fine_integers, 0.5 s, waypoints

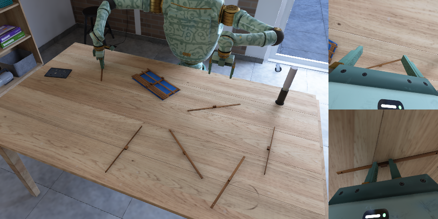R 461 -494 20, 0 -1 -100, 88 48 0, 31. L 439 279 133, 0 0 -100, 0 100 0, 110. Base. Camera 1651 403 948, -68 -26 -68, -36 93 1
46094,-49433,1959,16000,26983,-55,3104,43854,27944,13293,32,-31383,-26,11000,0,0,0

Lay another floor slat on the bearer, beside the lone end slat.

46177,-49438,1681,16075,26937,-40,4,43868,27967,13257,32,-31375,-24,11000,1,3,1
